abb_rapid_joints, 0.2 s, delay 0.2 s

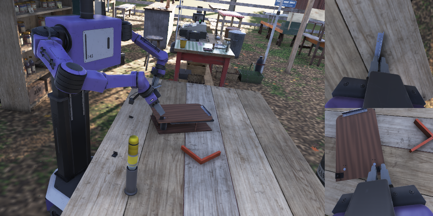R joints 78 25 78 109 -119 -60 68, 471 73 124, 41 45 -80, 74 -67 1, 15. L joints 96 135 54 101 -59 -86 -108, 109 565 22, -3 -34 -94, -100 10 0, 9. Torso joints 774. Base. Camera 1010 -873 685, -44 78 -45, 84 53 10
T_ROB_R: MoveAbsJ [78.1,25.1,78.4,108.9,-119.2,-60.2,67.9], vmax, fine, tool0;
T_ROB_R: g_MoveTo 14.5;
T_ROB_L: MoveAbsJ [95.9,135.4,53.8,100.6,-59.4,-85.7,-108.0], vmax, fine, tool0;
T_ROB_L: g_MoveTo 9.3;
Set_torso [773.9];
Set_base [0.0,0.0,0.0];

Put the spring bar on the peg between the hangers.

T_ROB_R: g_MoveTo 17.5;
T_ROB_L: MoveAbsJ [96.0,135.3,53.8,100.5,-59.4,-85.7,-108.0], vmax, fine, tool0;
T_ROB_L: g_MoveTo 0.0;
